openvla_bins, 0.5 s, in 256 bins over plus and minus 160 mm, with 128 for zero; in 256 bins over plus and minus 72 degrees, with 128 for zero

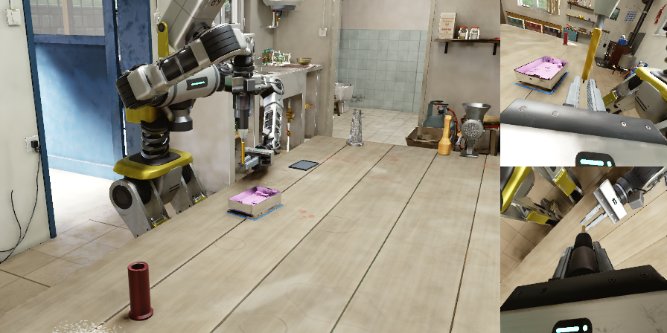R -23 -172 1582, -1 96 29, 83 -16 54, 36. L -19 -4 1643, -46 31 -83, -89 -13 44, 15. Base. Camera 553, 1 -96 -29

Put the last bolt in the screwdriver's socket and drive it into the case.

126 117 106 129 121 126 61 128 128 128 128 128 128 33 128 128 128
